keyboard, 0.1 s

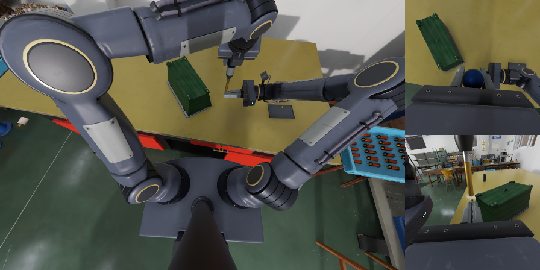R 111 501 415, -99 15 5, 5 0 100, 2. L 103 339 423, 3 87 49, 100 -1 -5, 35. Base. Camera 1469, 0 92 39, 100 0 0

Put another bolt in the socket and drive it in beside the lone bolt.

R> x1 L> a1 f2 x35
